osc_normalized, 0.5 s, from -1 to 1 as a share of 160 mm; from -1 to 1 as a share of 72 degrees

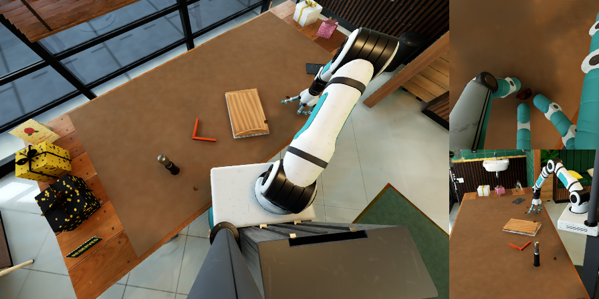R 548 -335 18, -1 1 -100, -99 16 1, 26, tips 0 -21 146, 111 -36 131, 13 17 146, -13 17 146, -112 -36 130. Base. Camera 0 179 836, 38 -4 -93, -10 -100 0

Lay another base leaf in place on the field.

[0.000, -0.002, -0.008, 0.000, 0.000, 0.000, 0.80, 0.000, 0.044, 0.000, 0.000, 0.000, 0.000, -0.024, -0.030, 0.001, 0.020, -0.019, 0.000, 0.000, 0.000, 0.000, 0.000, 0.000, 0.000]
